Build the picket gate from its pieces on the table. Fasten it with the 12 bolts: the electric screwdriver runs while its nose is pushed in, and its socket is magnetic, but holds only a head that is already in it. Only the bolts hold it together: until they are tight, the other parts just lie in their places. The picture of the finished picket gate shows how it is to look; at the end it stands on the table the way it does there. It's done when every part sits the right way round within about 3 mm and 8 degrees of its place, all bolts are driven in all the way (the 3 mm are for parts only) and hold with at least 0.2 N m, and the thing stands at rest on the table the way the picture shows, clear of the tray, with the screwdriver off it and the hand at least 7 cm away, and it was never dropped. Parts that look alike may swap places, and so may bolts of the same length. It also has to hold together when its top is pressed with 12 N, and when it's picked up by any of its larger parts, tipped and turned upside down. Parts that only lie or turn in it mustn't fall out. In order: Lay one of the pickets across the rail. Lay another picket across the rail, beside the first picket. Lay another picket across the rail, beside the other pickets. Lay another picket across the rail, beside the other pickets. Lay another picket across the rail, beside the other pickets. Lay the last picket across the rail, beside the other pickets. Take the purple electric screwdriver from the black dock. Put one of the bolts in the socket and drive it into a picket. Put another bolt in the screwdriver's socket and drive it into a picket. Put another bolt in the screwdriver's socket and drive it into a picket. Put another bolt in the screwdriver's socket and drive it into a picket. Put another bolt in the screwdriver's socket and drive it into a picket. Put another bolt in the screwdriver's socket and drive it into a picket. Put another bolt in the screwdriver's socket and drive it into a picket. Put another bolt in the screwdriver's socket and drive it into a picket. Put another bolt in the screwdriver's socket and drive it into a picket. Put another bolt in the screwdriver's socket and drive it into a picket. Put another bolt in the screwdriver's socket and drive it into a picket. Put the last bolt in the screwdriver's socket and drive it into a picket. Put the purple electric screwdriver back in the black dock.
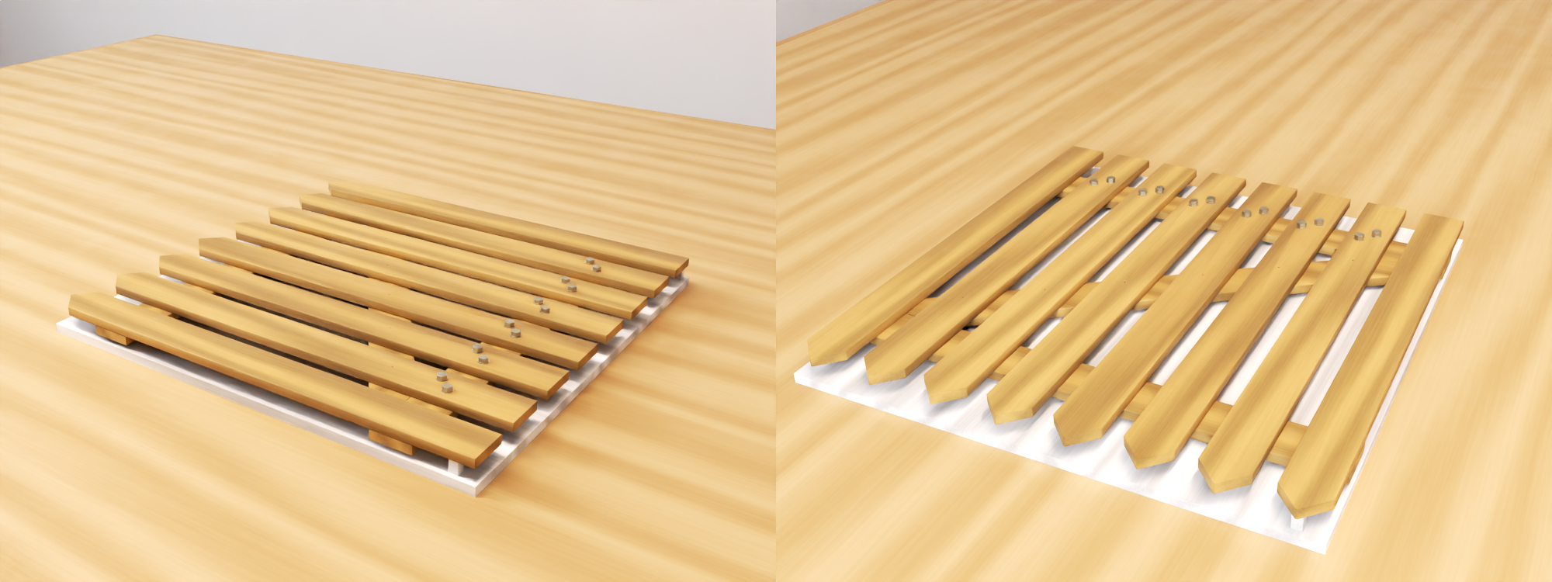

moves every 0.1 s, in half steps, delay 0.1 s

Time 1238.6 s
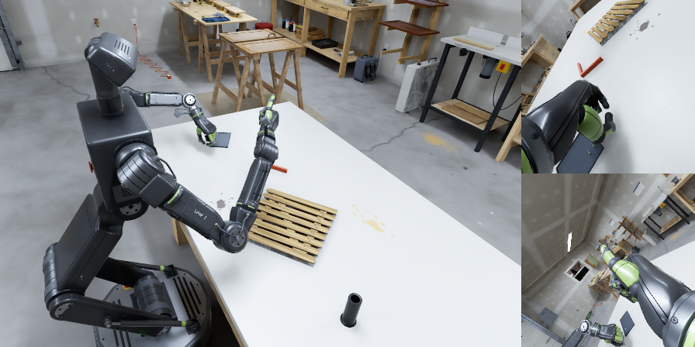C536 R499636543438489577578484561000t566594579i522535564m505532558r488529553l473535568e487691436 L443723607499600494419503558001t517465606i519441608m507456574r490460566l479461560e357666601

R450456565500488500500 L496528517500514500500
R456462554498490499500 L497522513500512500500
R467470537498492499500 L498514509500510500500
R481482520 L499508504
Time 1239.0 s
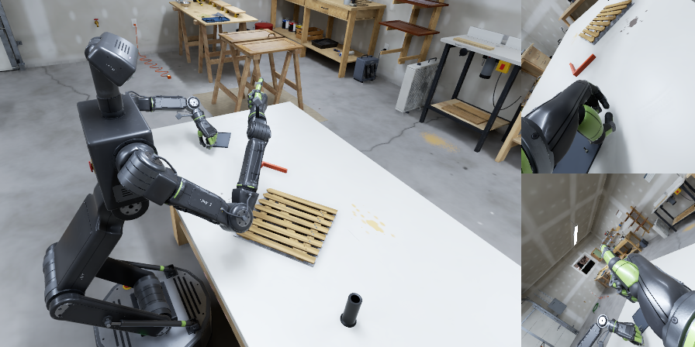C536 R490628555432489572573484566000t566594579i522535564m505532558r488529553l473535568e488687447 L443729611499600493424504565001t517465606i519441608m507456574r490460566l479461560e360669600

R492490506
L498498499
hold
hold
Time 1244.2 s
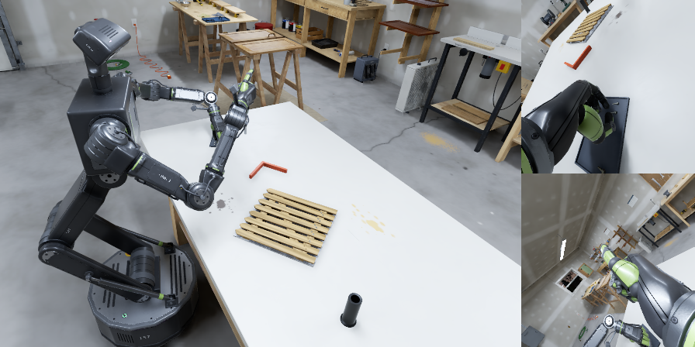C536 R483626572451489587587484547000t566594579i522535564m505532558r488529553l473535568e456686468 L453734636498600494446503584001t517465606i519441608m507456574r490460566l479461560e372671645

hold
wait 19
L497496497
L494498495
L493502496
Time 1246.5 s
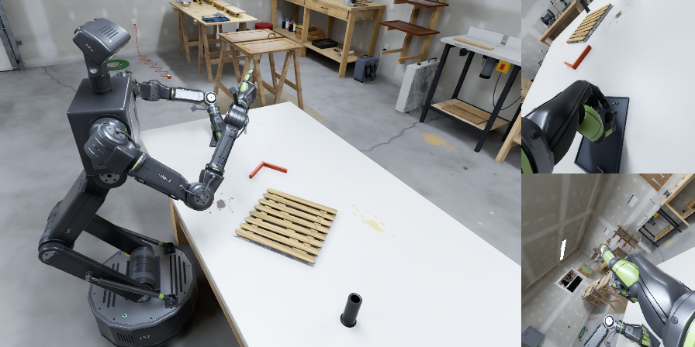C536 R483627572451489587587484547000t566594579i522535564m505532558r488529553l473535568e456686468 L453734636498600494446503584001t517465606i519441608m507456574r490460566l479461560e372671645

L494504498
L497506497
L497508497
L497508497
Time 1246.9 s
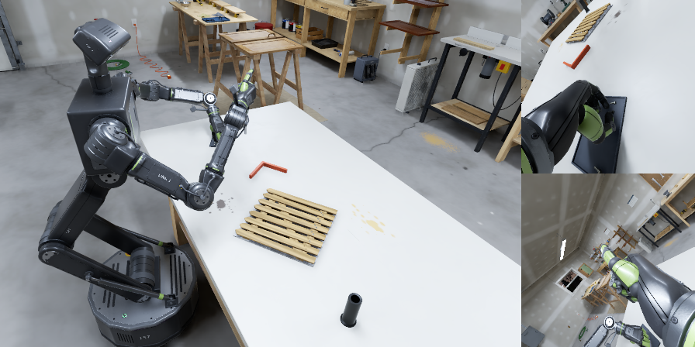C536 R483626572451489587587484547000t566594579i522535564m505532558r488529553l473535568e456686468 L452735636498600494446504584001t517465606i519441608m507456574r490460566l479461560e372671645

L498506496
L500504497
hold
L498496499t500501501
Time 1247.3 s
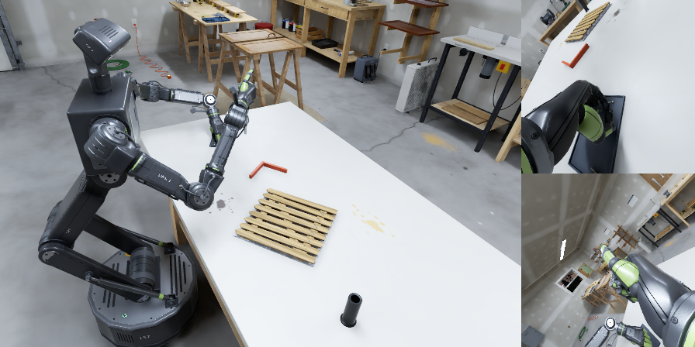C536 R483626572451489586587484547000t566594579i522535564m505532558r488529553l473535568e456686468 L452737636498600494446504584001t518464606i519441608m507456574r490460566l479461560e372672644

hold
hold
hold
hold
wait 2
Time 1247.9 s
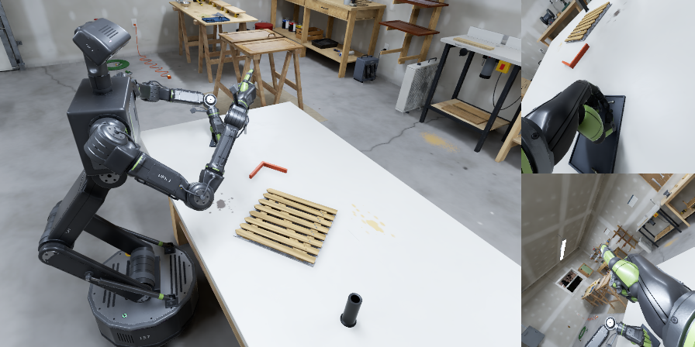C536 R483626572451489586587484547000t566594579i522535564m505532558r488529553l473535568e456686468 L452737636498600494446503584001t518465606i519441608m507456574r490460566l479461560e372672644

L497500497
L497502497
L497504497
Lt500499501i500502500
L498504496t500496501i500505501
hold
L500506497i500505500
Lt500498500i500504500
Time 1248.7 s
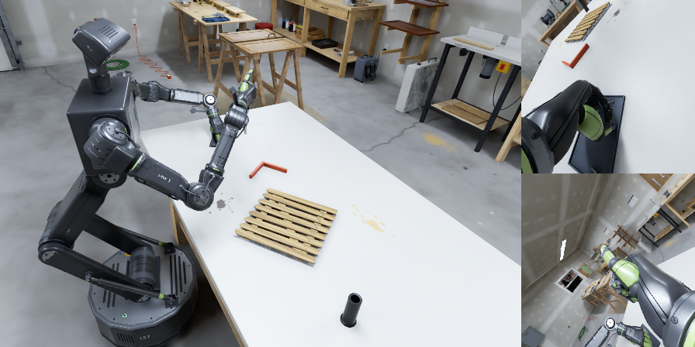C536 R483626572451489587587484547000t566594579i522535564m505532558r488529553l473535568e456686468 L452737635498600494446504584000t517461606i519446608m507456574r490460566l479461560e372672644

Lt500502500i500500501
Lt500500499i500502499r500500499l500500499
L496506499t501497498i501503498m500500497r500500497l500500498
Lt500498499l501500497
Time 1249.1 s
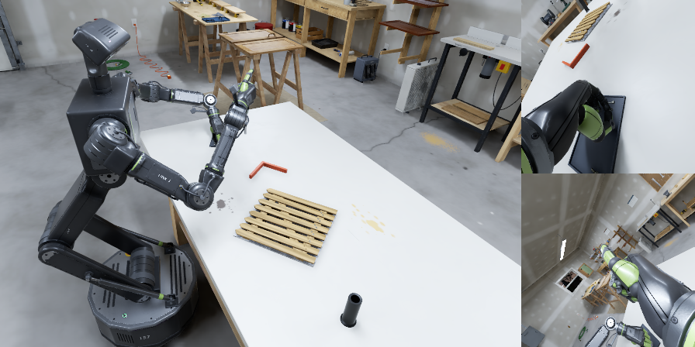C536 R483626572451489587587484547000t566594579i522535564m505532558r488529553l473535568e456686468 L452737635498600494446504584000t518461606i519447607m507456574r490460566l479461560e372673644

L496504499t500497499m500500497r500500497e497524487
L496502499i500503499m500500497r500500497l501500497
L497494497t500498499m500500497r500500497
L497488497t500499500i500502500m500500497r500500497l500500498
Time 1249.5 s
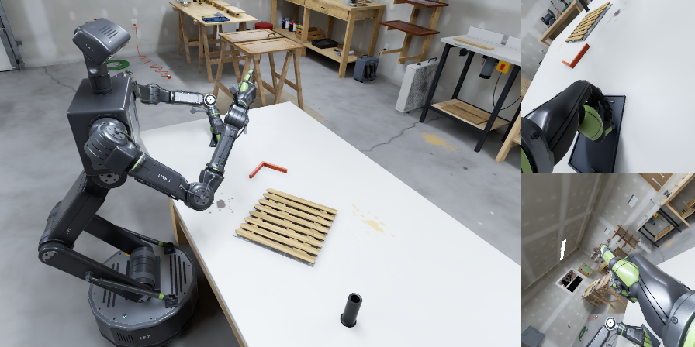C536 R483626572451489586587484547000t566594579i522535564m505532558r488529553l473535568e456686468 L452737636498600494446504584000t518461605i519447607m507456570r490460562l479461556e372675643

L497482497t500500501i500501500m500500497r500499498l500499498
L500482497m500500499l500499499
L500488497t500499500m500500501r499499501l500499501
hold
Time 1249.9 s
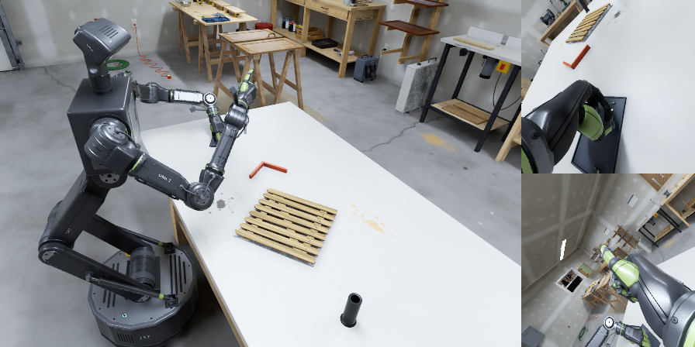C536 R483626572451489586587484547000t566594579i522535564m505532558r488529553l473535568e456686468 L452735635498600494446503584000t518461606i519448607m507456566r490460559l479460554e371674643

Li500501499m500500502
Lr500500501
hold
Ll500501501
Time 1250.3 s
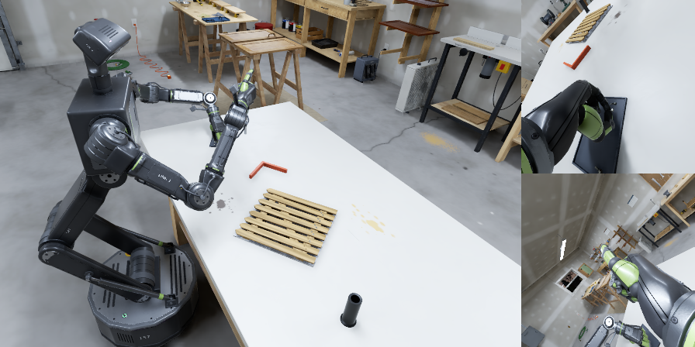C536 R483627572451489587587484547000t566594579i522535564m505532558r488529553l473535568e456686468 L452734635498600494446503584000t518461606i519447607m507456569r490459561l479460556e371674643

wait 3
L500496497
L504494493496496499500
L509490486490492497500
Re504494495 L515484479484484494500
L520480472478480492500
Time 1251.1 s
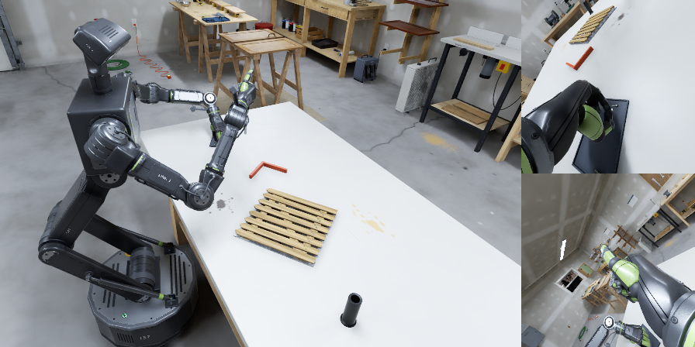C536 R483627572451489586587484547000t566594579i522535564m505532558r488529553l473535568e456685468 L454733634500599489443509582000t518461606i519447607m507456569r490459561l478460556e371675643

Re505494494 L522480467475478490500
L525480466472476490500
L525480466471476492500
L526480465471476494500
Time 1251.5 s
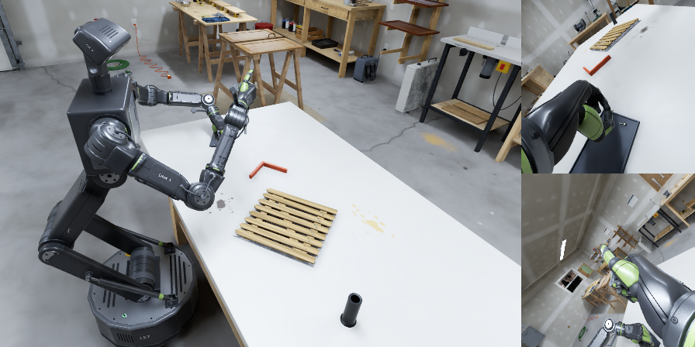C536 R483626572451489587587484547000t566594579i522535564m505532558r488529553l473535568e456685467 L460729627509595471431527567000t518461606i519447607m507456569r490459561l478460556e369679641

L525480463471476494500
R498498499 L526480465471476494500
L526480462470476496500
L527480460471476497500
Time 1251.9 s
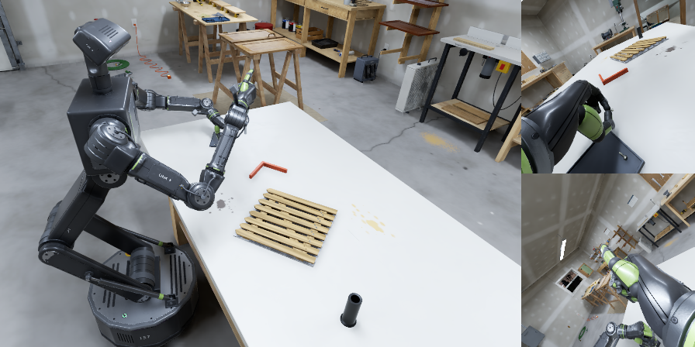C536 R483627572451489586587484547000t566594579i522535564m505532558r488529553l473535568e456685467 L466725619520586454422543546000t518461606i519447607m507456569r490459561l478460556e367684638

R497496497 L527478458473474498500e493518486
L528478456472474500500
L529478452472474500500
L529478449473472501500
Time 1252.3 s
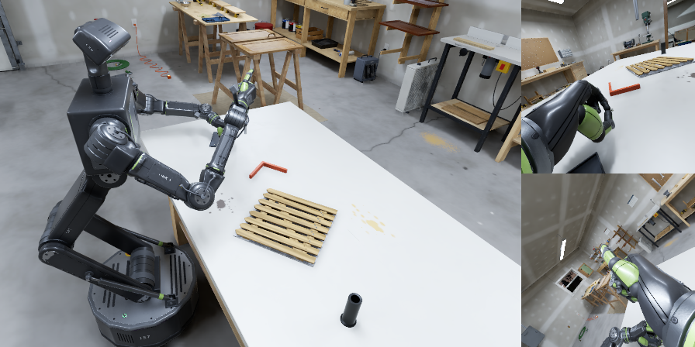C536 R483627572451489587587484547000t566594579i522535564m505532558r488529553l473535568e456685467 L473720610530575441416550521000t518461606i519448607m507456569r490459561l478460556e365688634

Re505494494 L529474449475472503500i500501500
L529474446473472504500
Re505492494 L527474445476470504500
L526474443477470502500e513478519
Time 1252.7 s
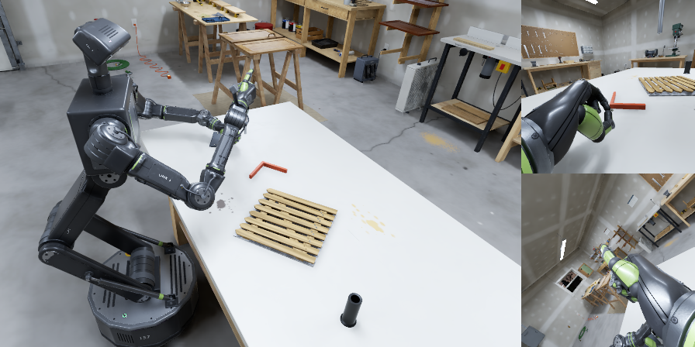C536 R483626572451489586587484547000t566594579i522535564m505532558r488529553l473535568e457684466 L480715598541563435413549493000t518461606i519448608m507456569r490459561l478460556e365689633

L523474447479474501500i500502499
R498498499 L519478451479476501500
L516480456478476498500
R497496497 L513484459478474498500
